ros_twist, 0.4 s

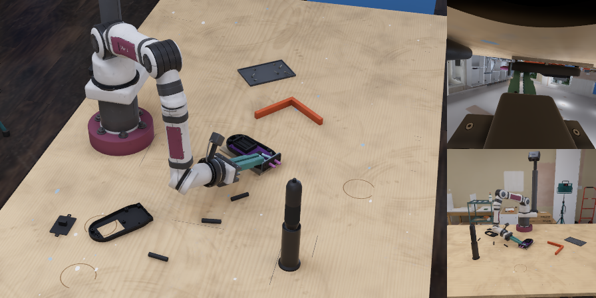R 376 -51 37, 50 81 -29, -85 52 -1, 6. Camera 686 -1460 1160, -21 77 -60, 96 26 -1

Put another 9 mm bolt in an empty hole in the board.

twist: {linear: {x: 0.000, y: 0.001, z: 0.001}, angular: {x: 0.00, y: 0.00, z: 0.00}}
gripper: {position: 0.021}
